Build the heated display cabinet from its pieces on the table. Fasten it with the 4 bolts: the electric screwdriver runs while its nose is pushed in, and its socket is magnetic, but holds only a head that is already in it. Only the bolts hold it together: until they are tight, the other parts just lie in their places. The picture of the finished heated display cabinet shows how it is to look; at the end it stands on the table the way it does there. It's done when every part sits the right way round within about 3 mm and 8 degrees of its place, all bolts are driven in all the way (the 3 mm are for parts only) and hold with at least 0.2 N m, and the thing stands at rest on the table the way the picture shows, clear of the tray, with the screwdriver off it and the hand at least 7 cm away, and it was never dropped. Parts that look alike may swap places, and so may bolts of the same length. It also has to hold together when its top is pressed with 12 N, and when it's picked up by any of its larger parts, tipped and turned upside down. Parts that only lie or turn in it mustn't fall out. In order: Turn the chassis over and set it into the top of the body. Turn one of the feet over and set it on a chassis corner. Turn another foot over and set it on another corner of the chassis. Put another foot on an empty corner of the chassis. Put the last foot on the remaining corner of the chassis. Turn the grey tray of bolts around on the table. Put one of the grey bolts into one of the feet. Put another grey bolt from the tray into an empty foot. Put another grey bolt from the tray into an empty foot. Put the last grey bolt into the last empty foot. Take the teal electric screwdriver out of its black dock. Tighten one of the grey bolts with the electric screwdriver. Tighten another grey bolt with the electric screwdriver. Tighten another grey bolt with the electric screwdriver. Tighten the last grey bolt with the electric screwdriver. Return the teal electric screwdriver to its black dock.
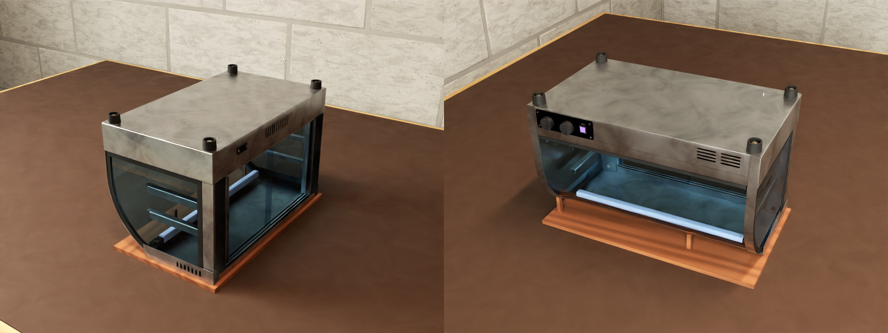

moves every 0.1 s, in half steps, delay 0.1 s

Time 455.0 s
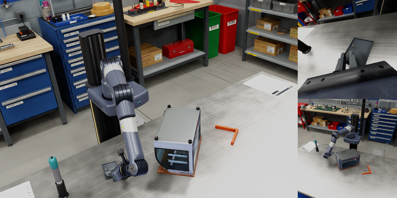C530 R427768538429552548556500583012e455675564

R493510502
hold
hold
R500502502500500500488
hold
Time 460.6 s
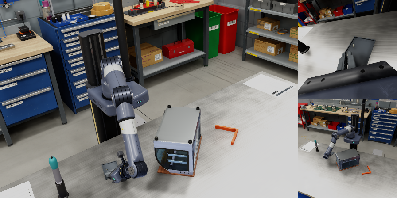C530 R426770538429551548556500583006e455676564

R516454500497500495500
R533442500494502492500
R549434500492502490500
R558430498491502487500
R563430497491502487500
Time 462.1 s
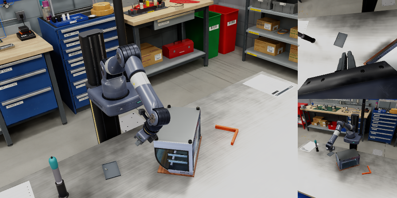C530 R471722535453582534561502579006e467632581

R588466494487502480500
R593482491485502480500
R595490491483504479500
R599492494483504477500
R599492494483504477500
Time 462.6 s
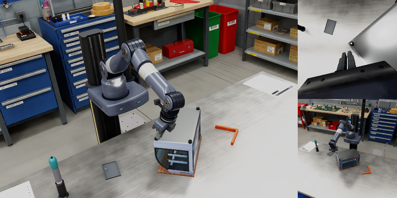C530 R496715532470593522563502577006e473629586

R599492492483502477500
R595492493485502478500
R586492493485504480500
R572494494488502482500
R555496495491502487500
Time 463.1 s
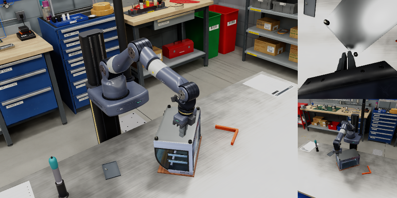C530 R523713530489599508566501575006e480631590

R533504500492502492500
R511512505495500495500
R498518508
R492520508
R492516506
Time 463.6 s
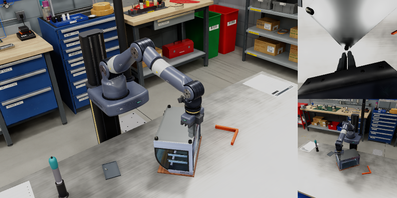C530 R531715530496600503566500575006e482631591

hold
hold
hold
hold
hold
hold
R498498501
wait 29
R495502503
R493506504
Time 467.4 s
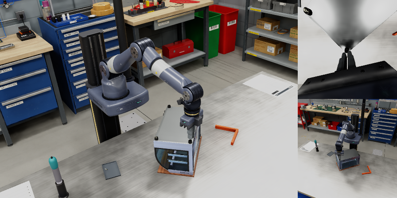C530 R530718531496600503566500575006e482631591

R493508504
R493508504
hold
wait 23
R498500501
R495502503
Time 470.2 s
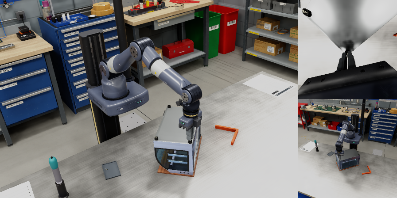C530 R529719531496600503566500575006e482630591

R495504503
R498504501
hold
R500502500
R500502500499500498500
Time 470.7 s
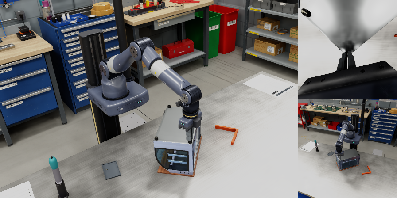C530 R529720531496600503566500575006e482630591

R500502500
R500500500495500495500
R500500500490500489500
R498500500486500484500
R498502500484500481500
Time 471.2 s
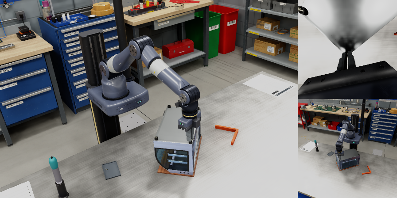C530 R529721531500600499566500575006e481628592

R498502501483500479500
R497502503483500479500
R495500503486500484500
R493496504492500492500
R495496505497500495500
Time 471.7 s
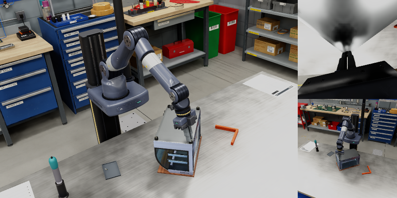C530 R529722531518597484566500575006e475618597

R495498505
hold
hold
hold
hold
hold
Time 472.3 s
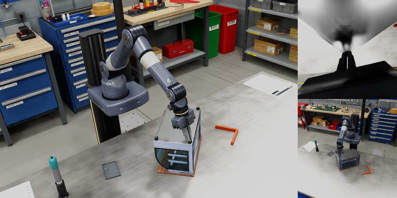C530 R528722532520597483566500575006e474617598

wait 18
R498498501500500500518
hold
hold
hold
hold
hold
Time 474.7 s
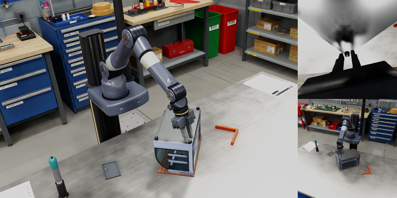C530 R528722532519597483566500575024e474617598

hold
hold
hold
hold
hold
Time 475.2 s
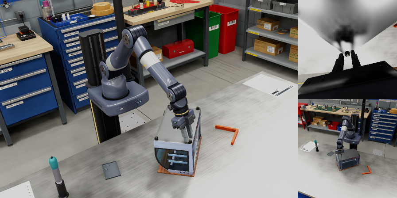C530 R528722532520597483566500575024e474617598

hold
hold
hold
hold
hold
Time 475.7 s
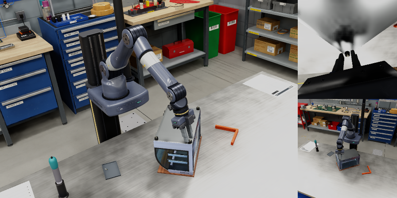C530 R528722532520597483566500575024e474617598

hold
hold
hold
hold
hold
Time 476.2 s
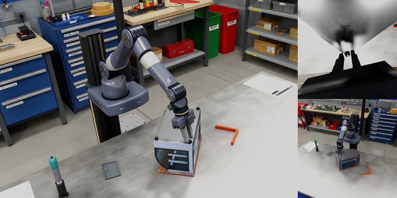C530 R528722532520597483566500575024e474617598

hold
hold
hold
hold
hold
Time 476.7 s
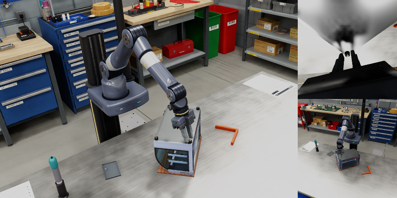C530 R528722532520597483566500575024e474617598

hold
hold
hold
hold
hold
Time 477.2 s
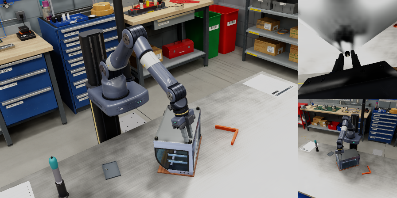C530 R528722532520597483566500575024e474617598

hold
hold
hold
hold
hold
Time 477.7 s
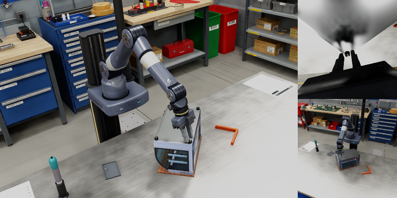C530 R528722532520597483566500575024e474617598

hold
hold
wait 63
R498490501
R498480501
R487474503501500502500
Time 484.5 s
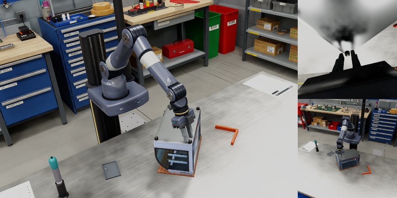C530 R528720532520597483566500575024e474617598

R472472505506500508500
R453476507511500513500
R434484508514500518504
R415492511519500521500
R403496516524500527497
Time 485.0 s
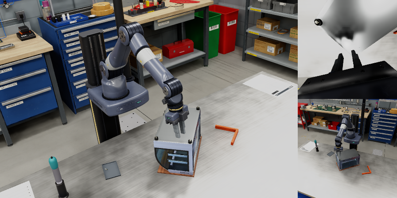C530 R516715534509599491566501575028e471614599

R397498515526500529500
R395498516526500529500
R395498514524500529500
R397500515524500529500
R406510513522500526500
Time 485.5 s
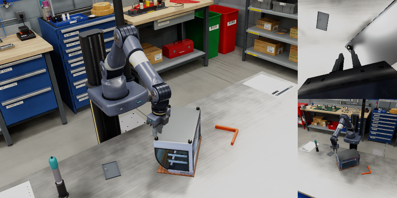C530 R489715538484598514566500575025e465614594

R416524514521500524505
R420540513519500523500
R425554512519500523497
R425562512519500521500
R425564512517500521500
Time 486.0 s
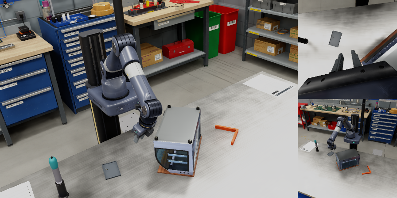C530 R467725541463587532566500575027e462622586

R427562510515500520500
R427562510517500521500
R427562510517500521500
R429562511515500520500
R430560509516500519500
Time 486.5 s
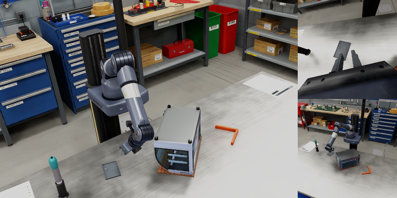C530 R448742544448572546566500575027e460638574

R429560511518500519500
R432558509515498520500
R436554508514498518500
R448548509511500513500
R460544510508500508500
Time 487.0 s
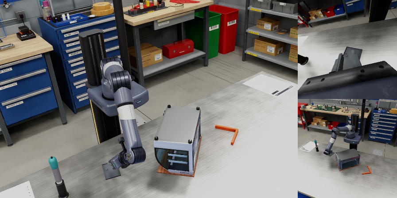C530 R430758546437555556566500575027e455658566

R475534508
R484526506
R491516504
hold
hold
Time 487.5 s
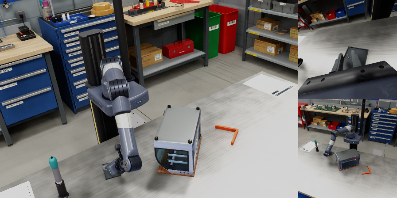C530 R425766548436552557566500575027e452667564

hold
R500498502500500502500
hold
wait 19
R500502502500500500493
R498508501
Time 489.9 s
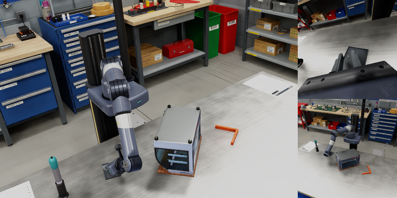C530 R425766548436551557566500575026e452668564

R495514503500498500491
R495516505
R495516505
R495514503
R495510503
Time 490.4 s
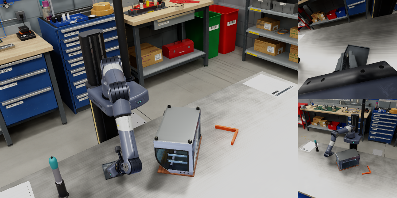C530 R424770548435551556566500575013e452671563

R498504501
R500502502499500498503
hold
R500502502500500500484
hold
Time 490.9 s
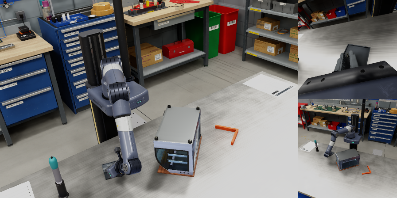C530 R423770548435552556566500575016e451671563

hold
hold
hold
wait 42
R500494502
R500482502
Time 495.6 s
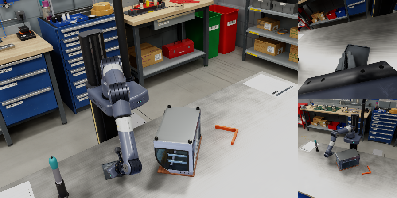C530 R423770548435551556566500575006e452672563

R506468508497500497500
R515460514495502497500
R531456524491502494500
R545456534490504491500
R556452541486506488500
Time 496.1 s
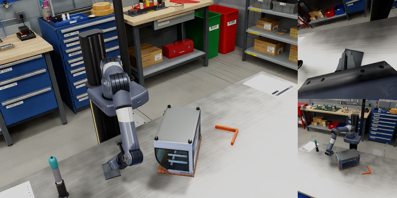C530 R428761552438556554566502575006e453660565

R561450544485508486500
R562448547485508486500
R564450547485506486500
R566452550483506485500
R568454550484508483500
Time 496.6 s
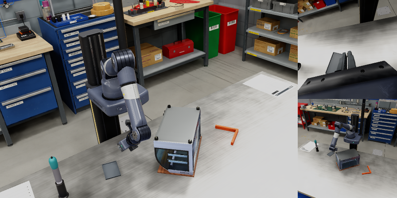C530 R446748564448571548570504571006e460637575

R568454548486508484500
R570454549485508486500
R570456549483508485500
R570454549484506483500
R567454546484506483500
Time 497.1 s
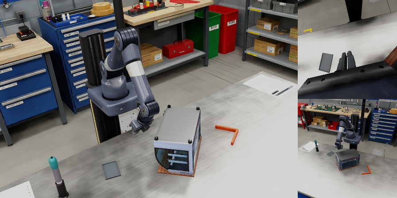C530 R465736577462584538575505565006e465617592

R567454544484508483500
R567454546483508485500
R566454548483506485500
R568454548486506484500
R571454547486508484500
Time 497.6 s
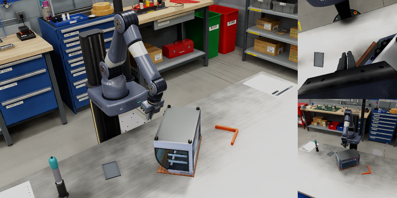C530 R483724589476594525580504560006e466602611

R571460547484508483500
R570468549482506483500
R568472548483506485500
R567476546485506486500
R556482539487506486500
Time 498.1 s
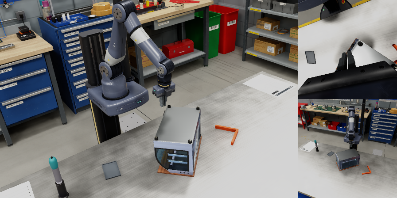C530 R503715602490599511584502555006e463594628

R542486531490504489500
R523498522494502492500
R508512517497502495500
R497520512
R494520509
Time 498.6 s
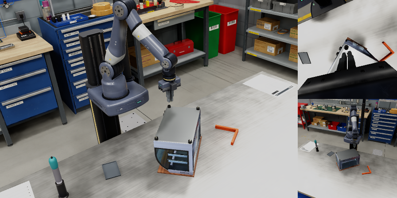C530 R511714609498600504586500552006e463593635

R494514507
hold
hold
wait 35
R498500500
R498504500
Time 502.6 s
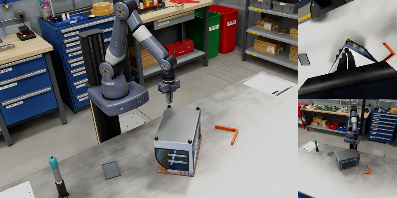C530 R511717610498600504585500552006e465593634

R496508501
R495508503
R497506505
R497504503
hold
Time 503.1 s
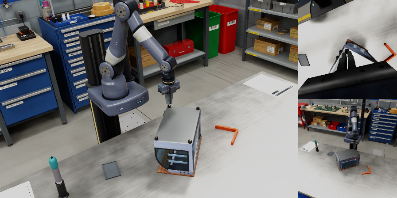C530 R510719610498600504585500552006e466594634

hold
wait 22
R498500501
R497502503
R497504503
R498504501
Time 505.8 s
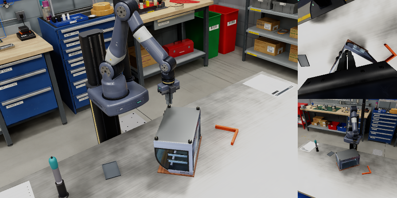C530 R510719611498600504585500552006e466594634

R498502500
R499502498
R499502498498500500500
R499502498495500497500
R498502500489500493500
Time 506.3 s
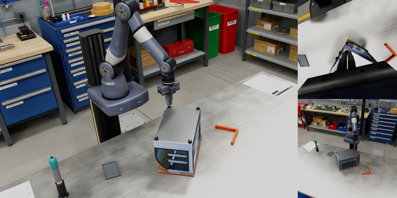C530 R510720611498600503585500552006e466594634

R498500500484500490500
R498500500480500489500
R498500500479500486500
R498502501477500486500
R498502501479500486500
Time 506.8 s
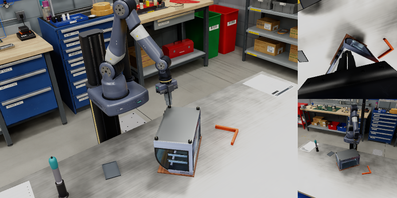C530 R510721611508599486585500552006e463592638

R497500503486500490500
hold
R498500501498500500500
R498500501
hold
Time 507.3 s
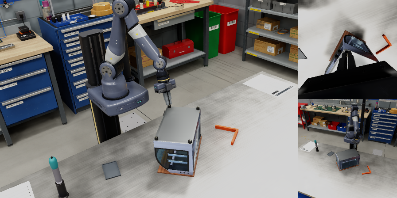C530 R510721611514596477585500552006e462591641

hold
hold
hold
hold
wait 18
R498498500500500500518
